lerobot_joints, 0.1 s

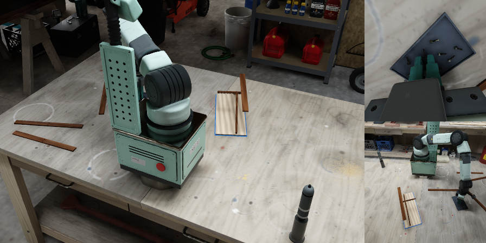R joints -60 65 -23 89 41 34 123, 382 346 28, 1 2 -100, -94 33 0, 10. Camera -927 -554 1003, 72 37 -58, 45 -89 -1
{"j1.pos": -59.9, "j2.pos": 65.3, "j3.pos": -23.3, "j4.pos": 88.6, "j5.pos": 41.4, "j6.pos": 33.8, "j7.pos": 123.2, "grip.pos": 10}

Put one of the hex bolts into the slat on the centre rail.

{"j1.pos": -59.7, "j2.pos": 66.1, "j3.pos": -23.2, "j4.pos": 87.8, "j5.pos": 41.6, "j6.pos": 33.8, "j7.pos": 123.3, "grip.pos": 11}
